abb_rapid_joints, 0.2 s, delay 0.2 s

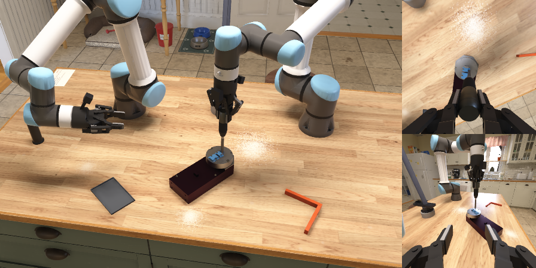R joints -32 11 110 45 48 9, 439 -310 241, -26 95 -17, 97 26 0, 58. L joints 33 -1 103 103 90 3, 390 47 269, 1 -1 -100, 50 87 -1, 30. Camera 1408 142 1025, -76 -13 -64, -16 99 -1
T_ROB_R: MoveAbsJ [-32.3,10.7,110.5,44.5,48.2,8.7], vmax, fine, tool0;
T_ROB_R: g_MoveTo 57.9;
T_ROB_L: MoveAbsJ [32.8,-1.1,103.0,102.9,89.8,2.7], vmax, fine, tool0;
T_ROB_L: g_MoveTo 30.3;

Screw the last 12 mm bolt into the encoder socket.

T_ROB_L: MoveAbsJ [32.9,-0.9,103.6,103.8,89.8,2.8], vmax, fine, tool0;
T_ROB_L: g_MoveTo 0.0;
